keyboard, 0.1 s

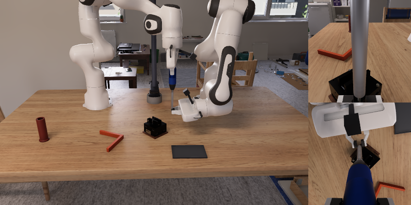R 84 312 1135, 3 100 -1, -14 0 -99, 34. L 94 514 1134, -100 8 -3, -3 0 100, 12. Camera 631, 0 38 92, 100 0 0

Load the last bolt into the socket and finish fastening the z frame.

R> a1 r6 x34 L> f1
